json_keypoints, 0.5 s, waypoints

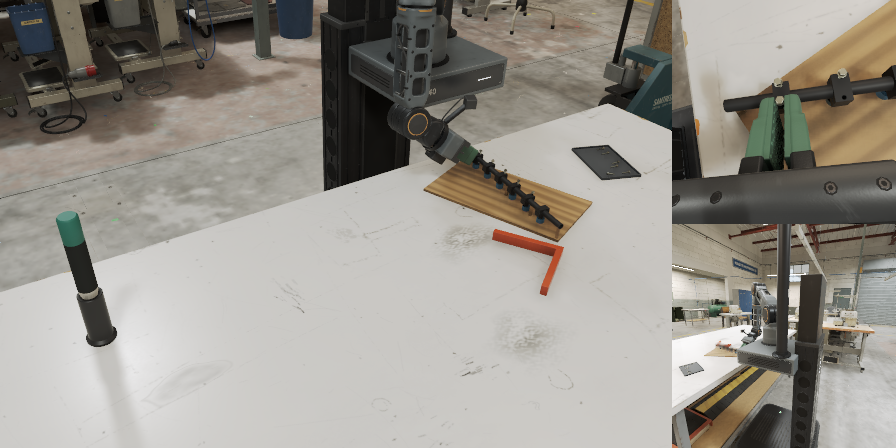R 366 -76 49, 15 80 -59, 99 -15 4, 6. Base. Camera 1317 -970 732, -71 41 -57, 50 86 -1
{"arm": {"points": [347.8, -172.0, 118.8, 352.8, -74.3, 48.0, 378.5, -78.3, 49.2]}, "base": [0.0, 0.0, 0.000]}

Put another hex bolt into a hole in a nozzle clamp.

{"arm": {"points": [348.1, -172.3, 117.3, 345.8, -73.5, 46.1, 386.3, -79.7, 48.0]}}
